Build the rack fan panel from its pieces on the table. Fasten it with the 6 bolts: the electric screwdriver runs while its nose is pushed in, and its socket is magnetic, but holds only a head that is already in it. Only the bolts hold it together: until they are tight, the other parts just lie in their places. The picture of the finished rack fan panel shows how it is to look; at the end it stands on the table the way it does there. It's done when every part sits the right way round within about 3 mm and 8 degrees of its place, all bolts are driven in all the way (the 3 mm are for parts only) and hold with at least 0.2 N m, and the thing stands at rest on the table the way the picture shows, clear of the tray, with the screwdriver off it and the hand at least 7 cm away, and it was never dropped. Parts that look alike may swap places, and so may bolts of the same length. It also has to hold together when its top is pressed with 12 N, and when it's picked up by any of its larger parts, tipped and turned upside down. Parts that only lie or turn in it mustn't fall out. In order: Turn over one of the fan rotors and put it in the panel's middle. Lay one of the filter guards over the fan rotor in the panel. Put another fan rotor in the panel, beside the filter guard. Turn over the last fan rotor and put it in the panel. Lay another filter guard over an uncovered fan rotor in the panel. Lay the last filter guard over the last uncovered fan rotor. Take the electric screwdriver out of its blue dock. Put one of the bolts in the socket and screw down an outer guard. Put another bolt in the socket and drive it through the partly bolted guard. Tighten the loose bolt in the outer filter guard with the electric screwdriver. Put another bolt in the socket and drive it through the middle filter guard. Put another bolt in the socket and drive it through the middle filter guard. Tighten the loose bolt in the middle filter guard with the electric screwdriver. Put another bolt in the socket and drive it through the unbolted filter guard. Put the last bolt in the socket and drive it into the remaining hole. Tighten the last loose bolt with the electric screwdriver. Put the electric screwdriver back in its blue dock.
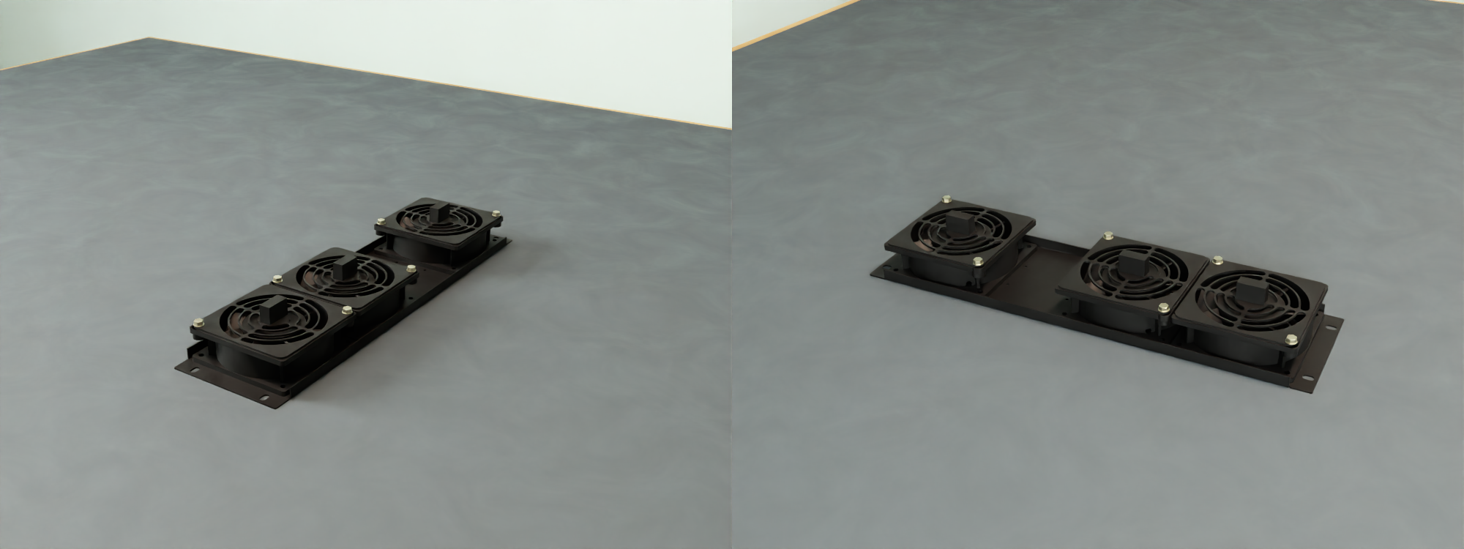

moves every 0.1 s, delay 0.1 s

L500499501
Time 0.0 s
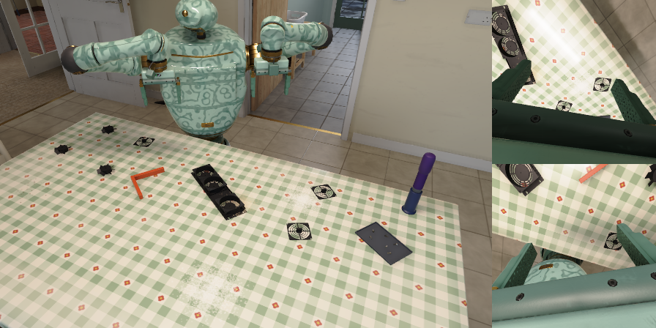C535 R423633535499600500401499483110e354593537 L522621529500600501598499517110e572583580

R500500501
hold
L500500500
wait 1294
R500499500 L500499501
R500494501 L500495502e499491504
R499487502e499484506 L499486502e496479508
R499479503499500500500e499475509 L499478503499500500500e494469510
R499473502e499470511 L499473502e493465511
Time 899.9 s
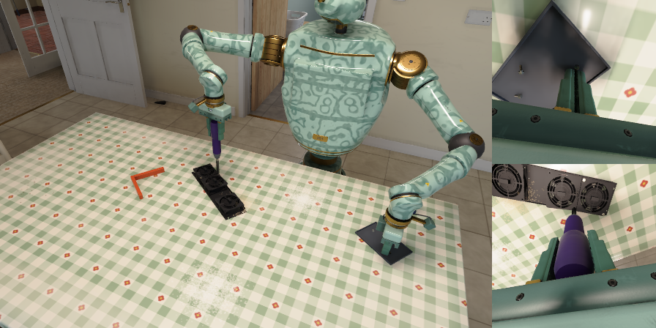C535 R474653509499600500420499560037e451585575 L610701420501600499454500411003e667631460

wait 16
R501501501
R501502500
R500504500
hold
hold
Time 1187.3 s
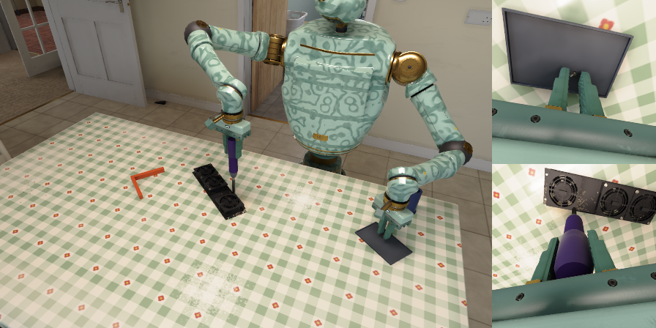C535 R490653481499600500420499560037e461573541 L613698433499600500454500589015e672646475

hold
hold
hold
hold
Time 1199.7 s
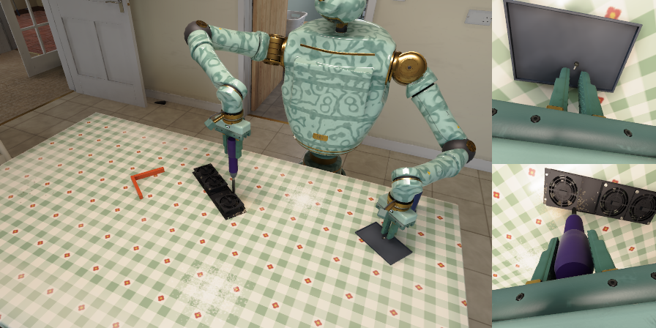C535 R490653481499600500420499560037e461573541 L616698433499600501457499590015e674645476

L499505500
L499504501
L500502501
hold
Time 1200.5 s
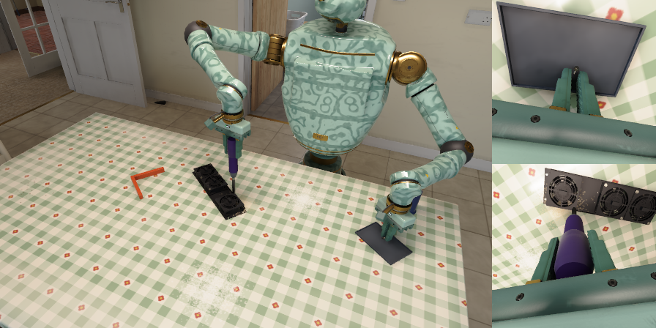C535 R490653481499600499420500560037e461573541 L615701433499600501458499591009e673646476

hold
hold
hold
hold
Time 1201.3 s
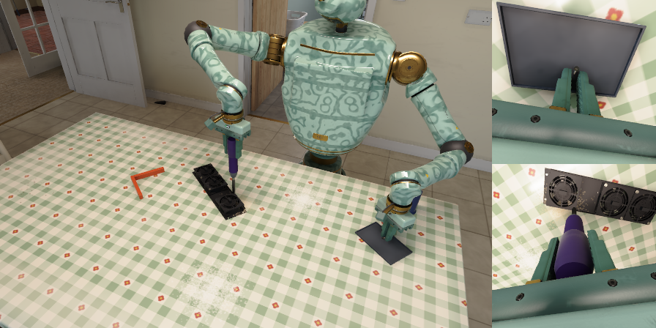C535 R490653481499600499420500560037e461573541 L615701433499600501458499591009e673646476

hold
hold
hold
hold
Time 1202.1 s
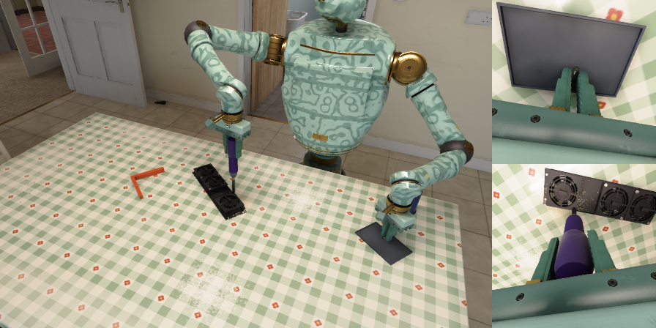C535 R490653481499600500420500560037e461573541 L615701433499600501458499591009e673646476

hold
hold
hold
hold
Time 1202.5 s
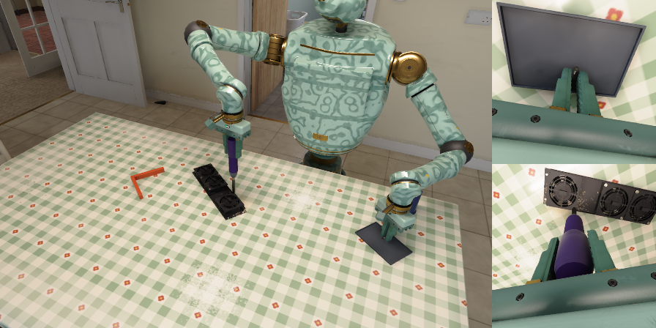C535 R490653481499600500420500560037e461573541 L615701433499600501458499591009e673646476

hold
hold
hold
hold
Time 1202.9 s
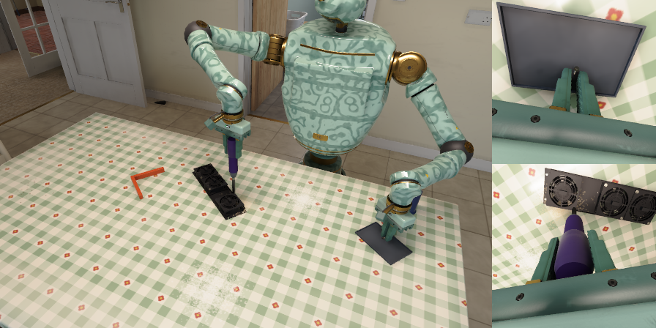C535 R490653481499600500420500560037e461573541 L615701433499600501458499591009e673646476

hold
hold
hold
hold
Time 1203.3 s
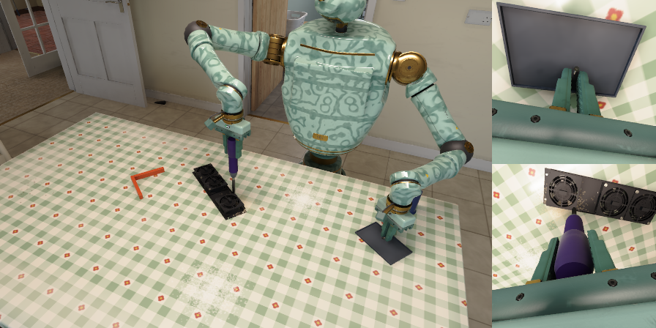C535 R490653481499600500420500560037e461573541 L615701433499600501458499591009e673646476

hold
hold
L501500501500500500497
hold
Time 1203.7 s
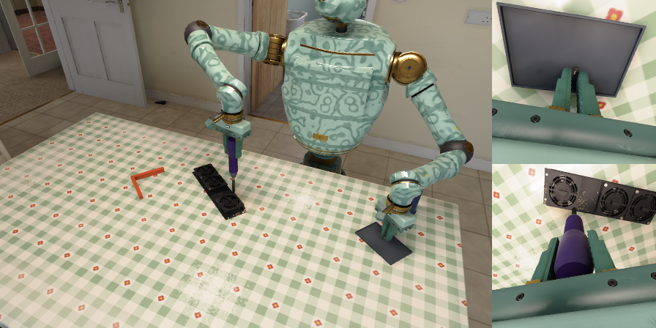C535 R490653481499600500420500560037e461573541 L615701433499600501458499591003e673646476

L500500501500500500497
hold
hold
L500500500500501500509
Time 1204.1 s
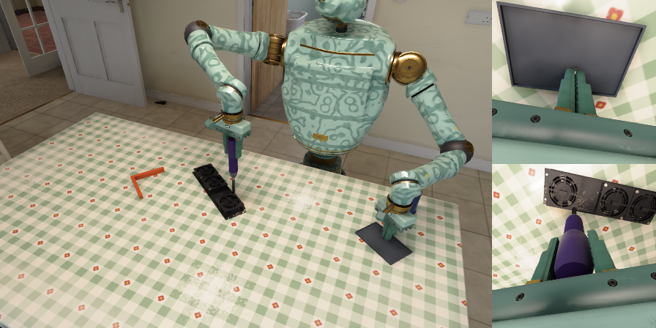C535 R490653481499600500420499560037e461573541 L615701433499600500458499591002e673646476

hold
hold
L500500500500499501509
hold
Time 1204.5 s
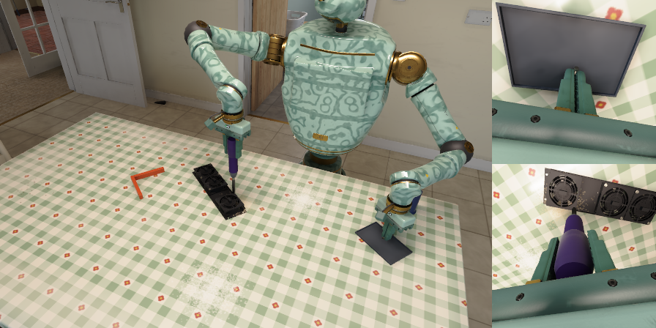C535 R490653481499600499420500560037e461573541 L615701433499600501459499591002e673646476

L501500501500500500500
Le498503503
hold
hold
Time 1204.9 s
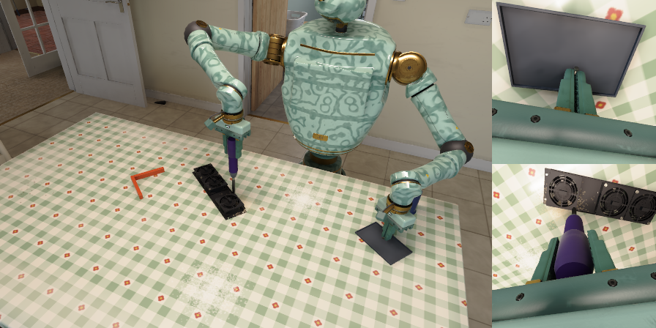C535 R490653481499600500420500560037e461573541 L615701433499600501459499591003e673646477

L500500500
hold
hold
hold
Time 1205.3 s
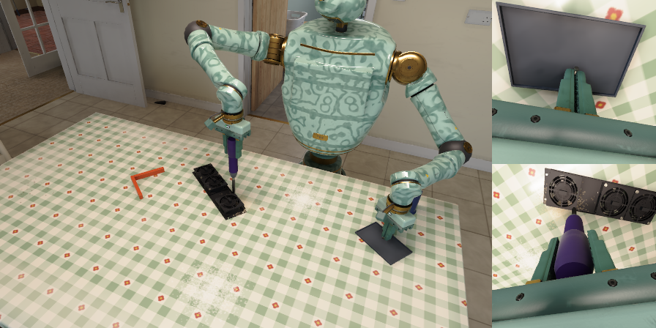C535 R490653481499600499420500560037e461573541 L615701433499600501459499591003e673646477

hold
hold
hold
hold
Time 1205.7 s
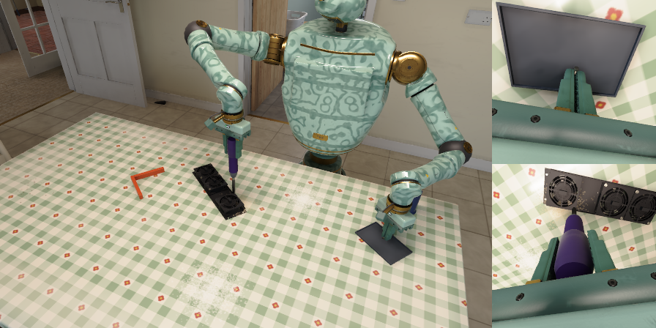C535 R490653481499600499420500560037e461573541 L615701433499600501459499591003e673646477

hold
hold
hold
hold
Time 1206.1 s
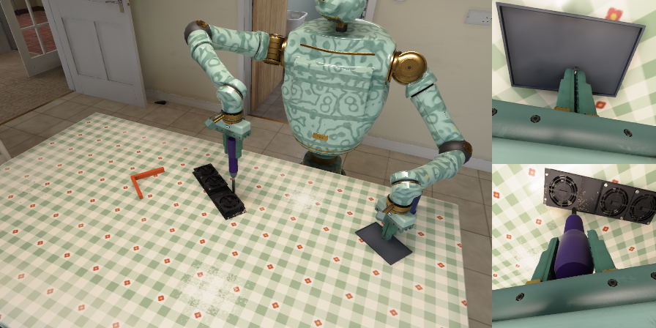C535 R490653481499600499420500560037e461573541 L615701433499600501459499591003e673646477

hold
hold
hold
hold
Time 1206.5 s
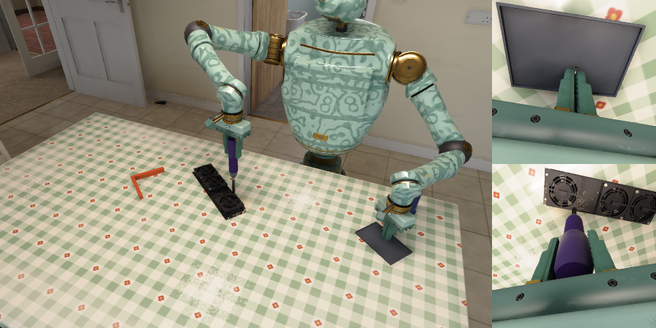C535 R490653481499600499420500560037e461573541 L615701433499600501459499591003e673646477

hold
hold
hold
hold
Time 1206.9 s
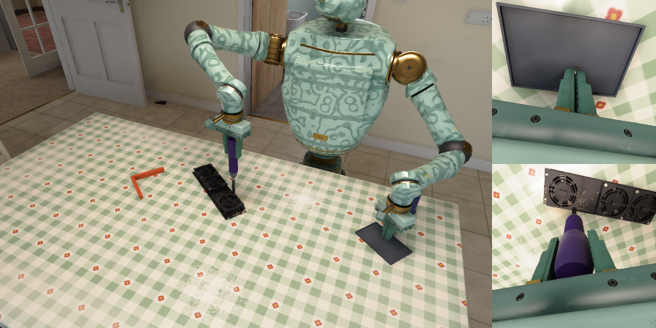C535 R490653481499600499420500560037e461573541 L615701433499600501459499591003e673646477

hold
hold
hold
hold
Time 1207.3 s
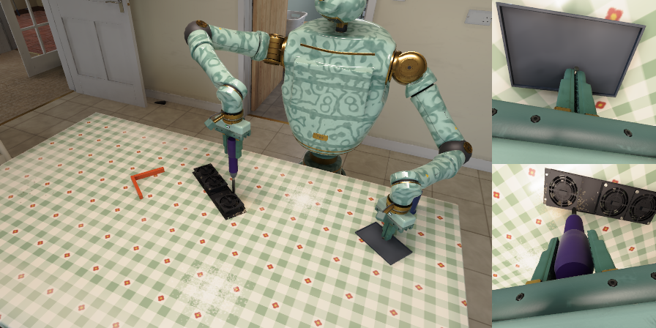C535 R490653481499600499420500560037e461573541 L615701433499600501459499591003e673646477

hold
hold
hold
hold
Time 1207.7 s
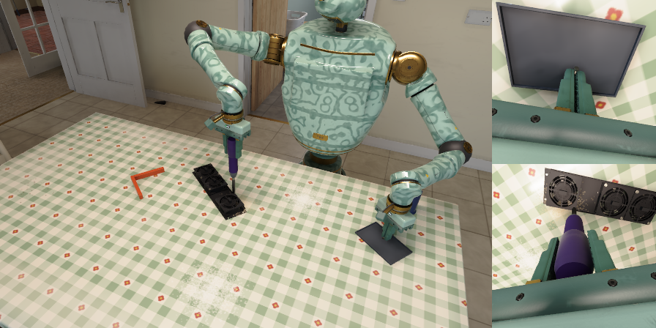C535 R490653481499600499420500560037e461573541 L615701433499600501459499591003e673646477

hold
hold
hold
hold
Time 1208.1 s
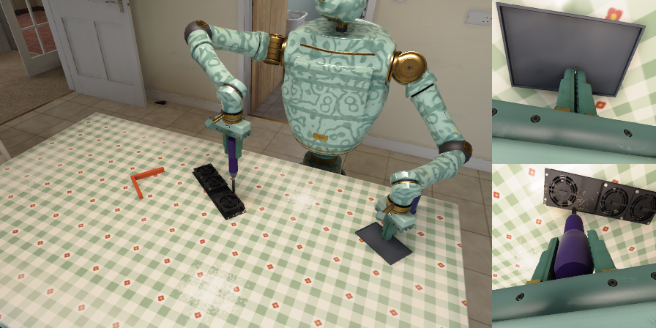C535 R490653481499600499420500560037e461573541 L615701433499600501459499591003e673646477

hold
hold
hold
hold
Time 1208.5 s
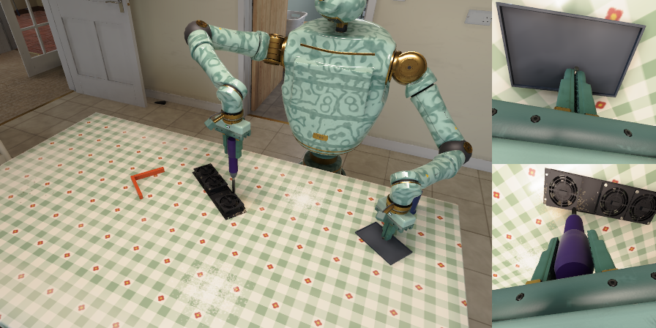C535 R490653481499600499420500560037e461573541 L615701433499600501459499591003e673646477

hold
hold
hold
hold
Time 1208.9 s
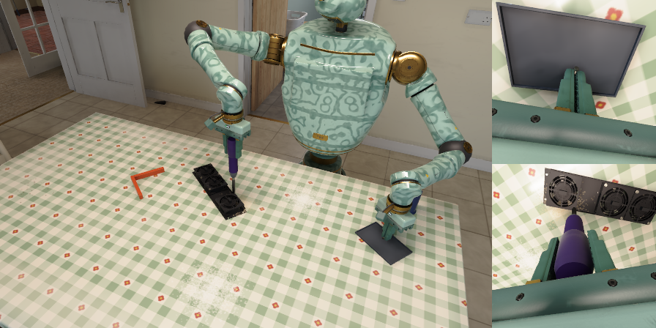C535 R490653481499600499420500560037e461573541 L615701433499600501459499591003e673646477

hold
hold
hold
hold
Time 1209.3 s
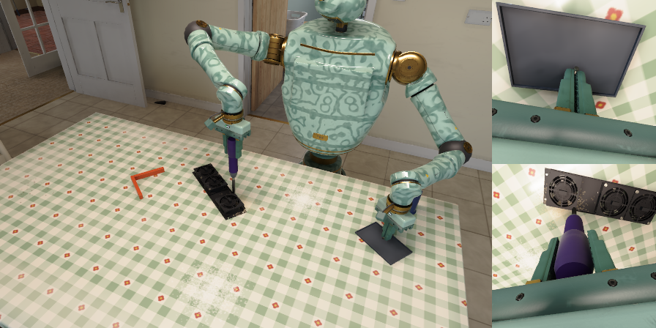C535 R490653481499600499420500560037e461573541 L615701433499600501459499591003e673646477

hold
hold
hold
hold
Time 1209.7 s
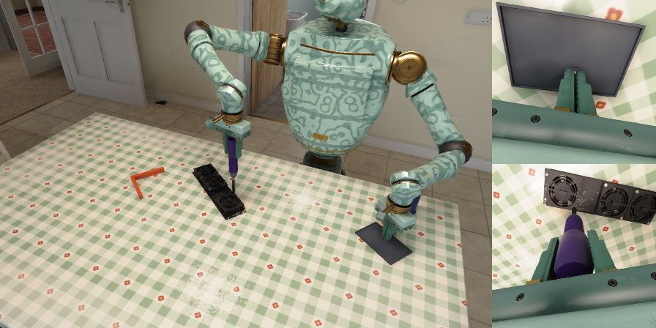C535 R490653481499600499420500560037e461573541 L615701433499600501459499591003e673646477

hold
hold
hold
hold
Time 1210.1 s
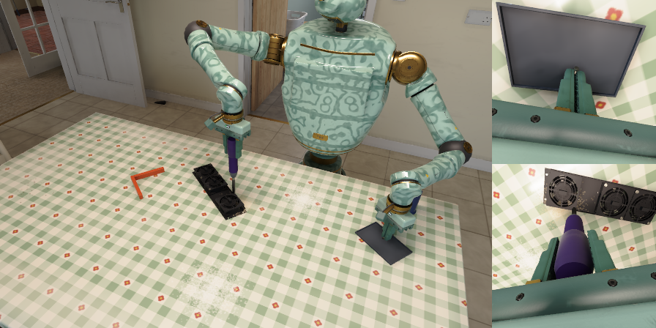C535 R490653481499600499420500560037e461573541 L615701433499600501459499591003e673646477

hold
hold
hold
hold
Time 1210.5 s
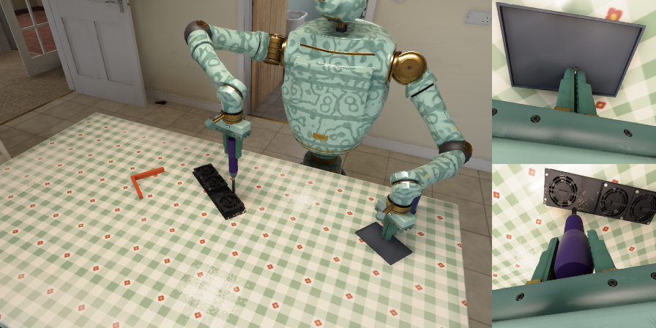C535 R490653481499600499420500560037e461573541 L615701433499600501459499591003e673646477

hold
hold
hold
hold
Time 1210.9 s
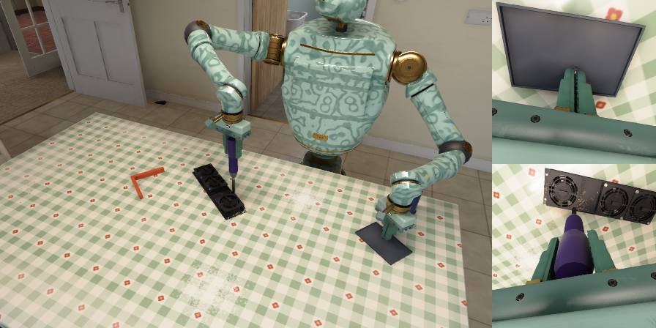C535 R490653481499600499420500560037e461573541 L615701433499600501459499591003e673646477

R500499501499500499500 L501497501499500500490
R497499503498500498500 L501491501
R493499506496500495500 L499481501500499500500
R487500510493500491500 L498472501501495500500
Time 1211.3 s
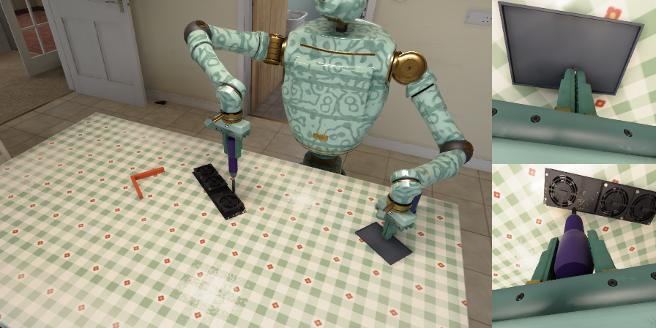C535 R488653482503600497420504560037e458574545 L615697433499600500458500591002e674645476

R483501513492500489500 L495472501501489500500
R481502515491500488500 L493484502501481500500
R481503515491500488500 L490496504502473500500
R481504514491500488500 L487500505502467500500
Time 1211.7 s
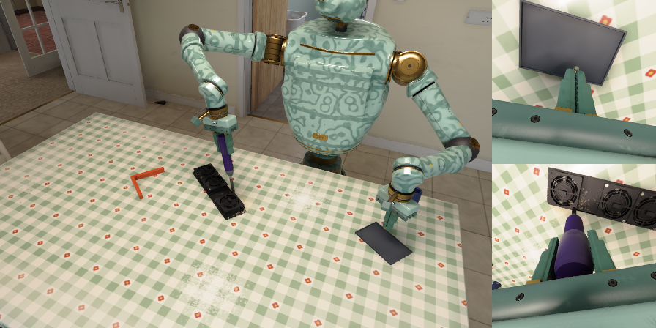C535 R480655488522596482423528558037e451584565 L612689434499600501435498576002e673641472

R482505514492500489500 L485499505502463500500
R483506513493500490500 L485499505502461500500e489502495
R486506511493501491500 L485500505502461500500
R490504508495501494500 L485500505502462499500
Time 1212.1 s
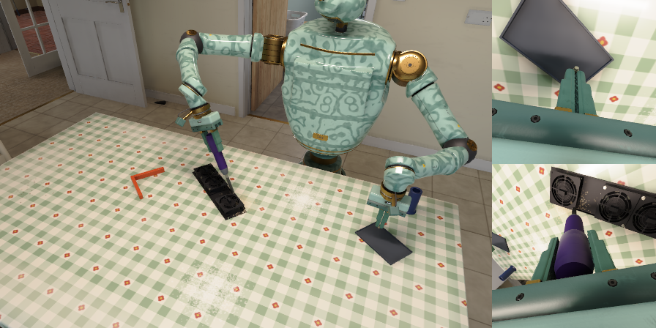C535 R473658493537588471430547553037e450591578 L606689436498600503404497528002e669642470

R494501505497500496500 L486499505503461499500
R497496503 L486499505504461499500
R499489502 L485499505505461498500
R500479502 L485499506505461498500e488500495
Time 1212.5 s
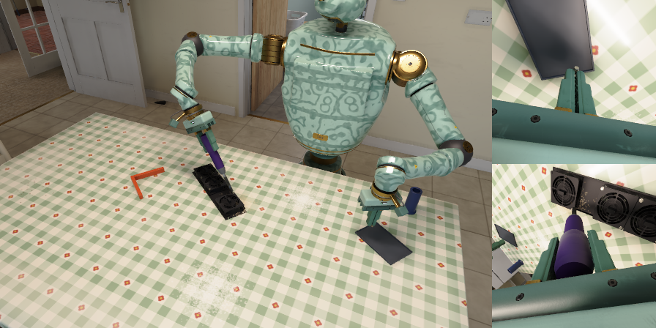C535 R471658494540586469431550552037e450592581 L600689439498600507403499477002e664640467

R509475497501501499500 L485499507506462498500
R526477489503504498500 L486499506506462498500
R540482482504505497500 L486500505506461497500
R546486478505505496500 L485499505507461497500
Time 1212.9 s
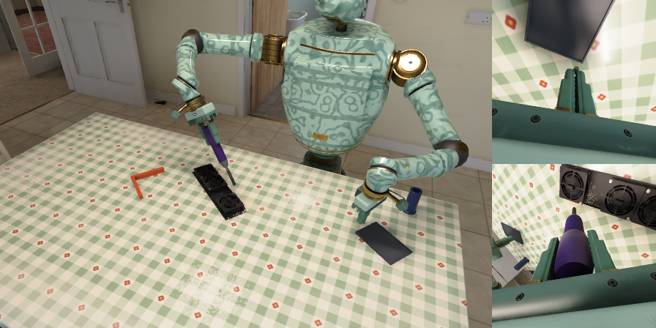C535 R478649491540587471434550556037e450588577 L593689442496599513432507427002e660640464

R547488478505506496500e503484463 L485498507508462497500
R547489478505506497500 L485499506508462496500e490500496
R549489479505506497500 L485499506509462494500
R549489478506506496500e512483458 L485499507510463493500
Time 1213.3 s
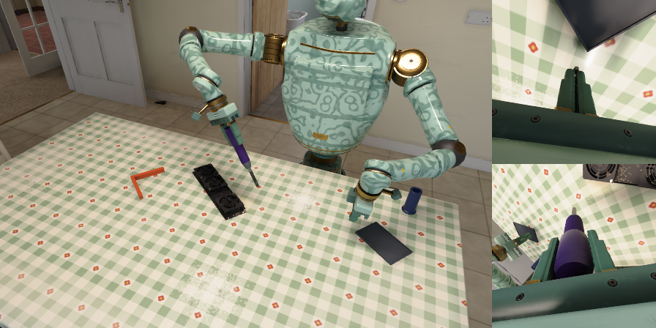C535 R499644482542587474441547566037e452582560 L586689444492597521484520403002e656639462

R548488478505506496500 L485498506511463493500e489496495
R548489479505506497500e519482458 L485498507512463493500
R542494481505505497500 L485500507513464492500e491501494
R534495484503504497500e517488471 L484496505513465492500
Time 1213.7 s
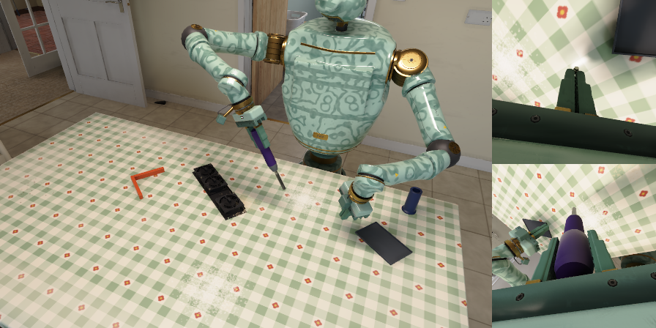C535 R520640472544587478450544575037e460575542 L579688446488594532540534415002e650636461

R523504491502503498500 L485501508514465491500e493502495
R513502494 L484496506513465490500
R506506498 L485500508515466488500
L484496506517467487500
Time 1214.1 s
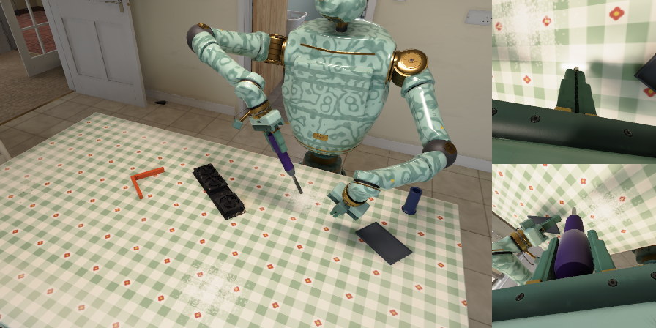C535 R529642468544587479453543577037e464575535 L571688449481587545584538462002e646636458

L488498506514474489500
R500499501 L494498504507487494500
L499499501
hold
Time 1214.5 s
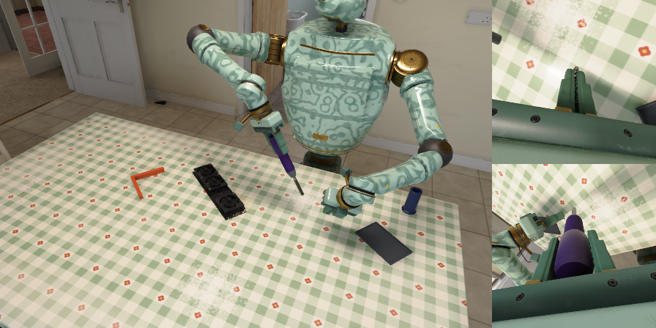C535 R529642468545587479453543577037e464575535 L567687450479583551594531488002e643635457

hold
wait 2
L500499501500499500500
hold
L496499502505492496500
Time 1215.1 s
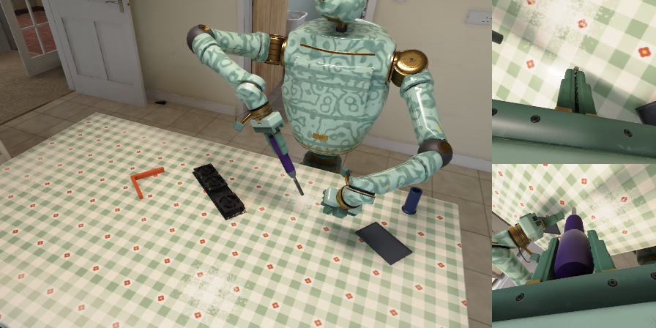C535 R529642468545587479453543577037e464575535 L567687450478583551594531489002e644635458

L490498505513480490500
L485497507518473486500
L484497507520471485500
L485497506519473486500
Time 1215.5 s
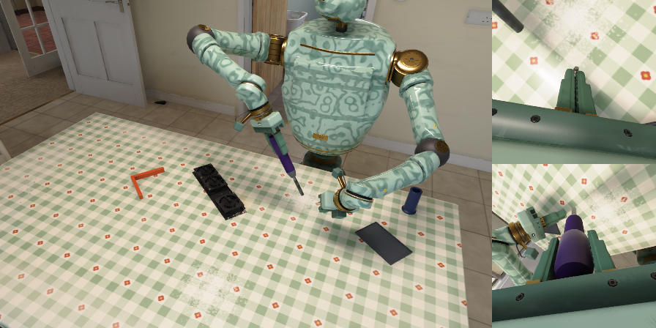C535 R529642468544587479453543577037e464575535 L562687452473574561595511529002e638634457

L487497506517476487500
L489498505514480489500
L491498504510484492500
L491496506507489494500
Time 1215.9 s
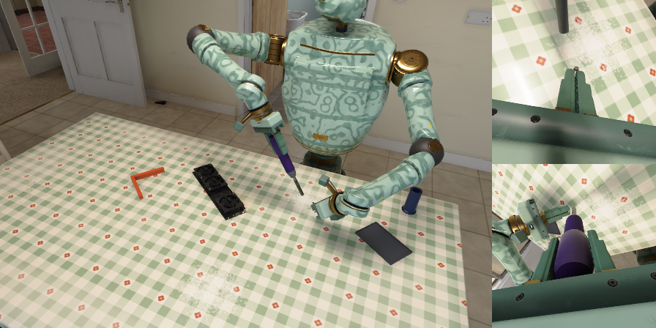C535 R529642468545587479453543577037e464575535 L556686454465565567581486556002e636634457

L488493510504493497500
L488492510502497499500
L493492506
L497494502
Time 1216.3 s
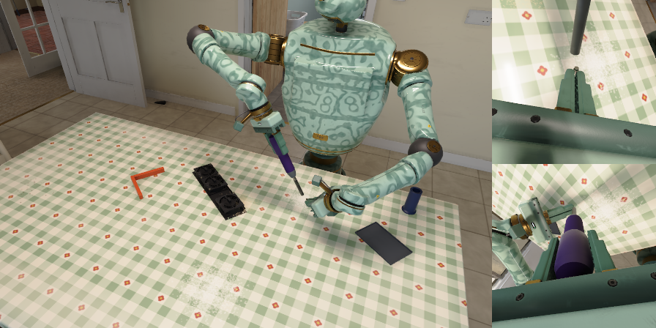C535 R529642468545587479453543577037e464575535 L552684457463564567577481561002e635634457

L499497501500500500500
hold
hold
hold
hold
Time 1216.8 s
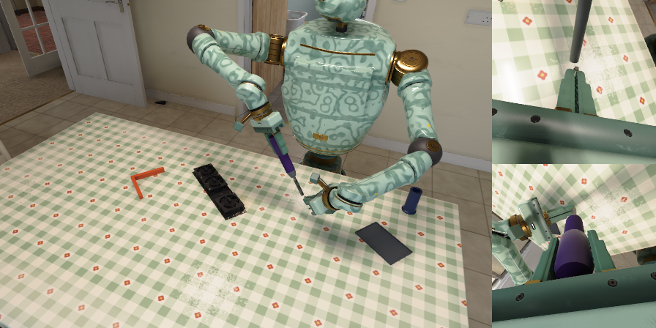C535 R529642468545587479453543577037e464575535 L552683457463564567577481561002e635633456

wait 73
L499499500
L497497500
L496496500
L496497501
L498497501
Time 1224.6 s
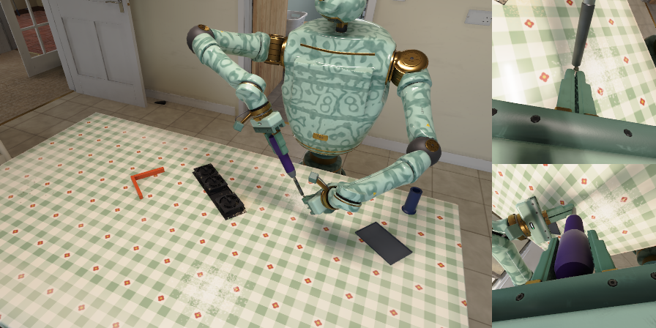C535 R529642468545587479453543577037e464575535 L550682457463564567577481561002e633633456

hold
L500498500
L499498501
L499498501
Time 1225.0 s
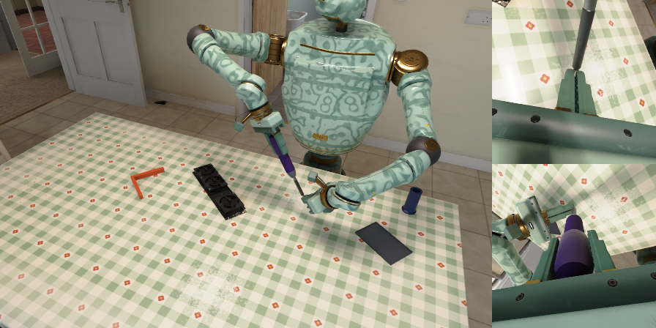C535 R529642468545587479453543577037e464575535 L550681457463564567577481561002e633633456

L499499500
hold
L501498501
hold
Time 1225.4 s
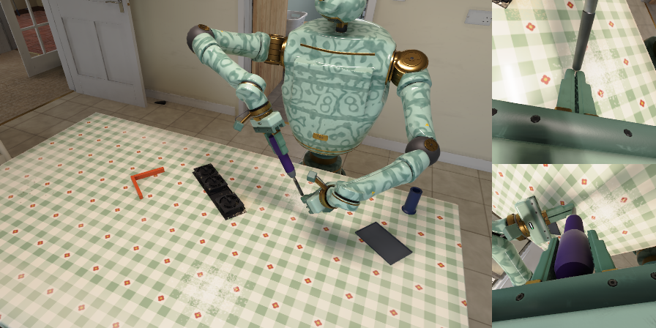C535 R529642468544587479453543577037e464575535 L550681457463564567577481561002e633632456

L500499502
L499499501
L499498499
R501499500500500499500 L500498500
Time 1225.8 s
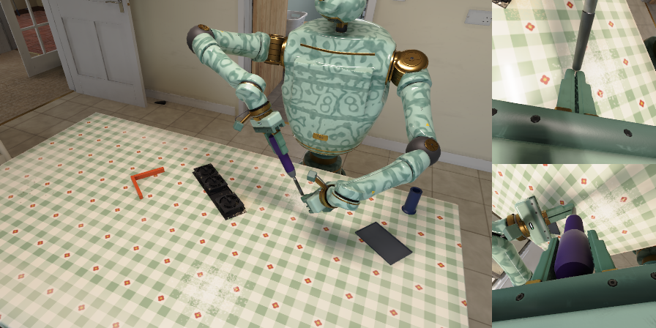C535 R529642468544587479453543577037e464575535 L550681457463564567577481561002e633632456

L501498502
L500498503
L499498501
R500499501498497501500
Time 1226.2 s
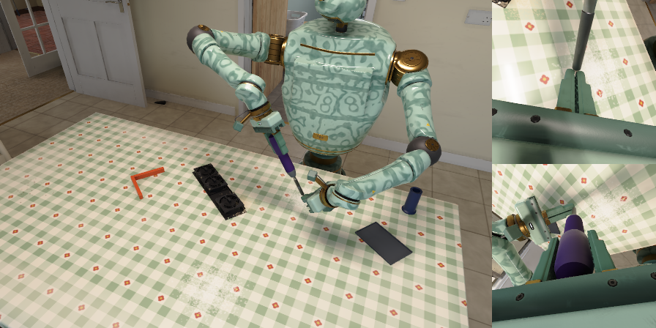C535 R529642468545587480453542577037e464575535 L550681457463564567577481561002e633632456

R500499501494490502500
R500500501492485503500e499503500
R501500500492484503500
R501499500492484504500
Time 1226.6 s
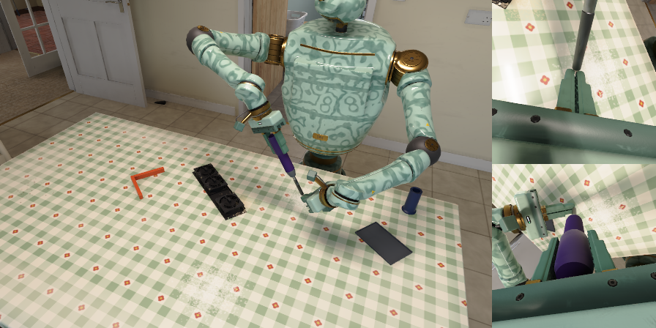C535 R529642468545587479436548560037e463576535 L550681457463564567577481561002e633633456

R501499500491484504500
R501499501491485504500
R500499501492485503500
R500499500492484503500
